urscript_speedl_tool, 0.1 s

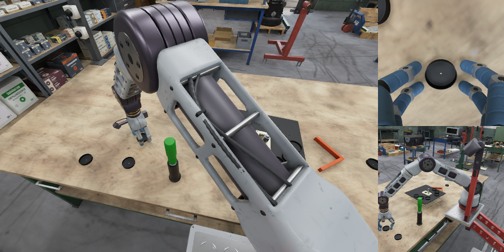R -224 596 472, 0 100 0, -59 0 81, 57, tips 18 -36 146, 18 37 147, -18 36 147, -18 -36 147. Base. Head 12 48. Camera 614, 0 74 67, 100 0 0

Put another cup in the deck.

speedl(in_tool([0.001, 0.000, 0.008, 0.00, 0.00, 0.00]), a=5)
rq_move(139)
set_thumb([0.000, 0.000, 0.000])
set_index([0.000, 0.000, 0.000])
set_middle([0.000, 0.000, 0.000])
set_ring([0.000, 0.000, 0.000])
set_base([0.000, 0.000, 0.00])
set_head([0.00, 0.00])
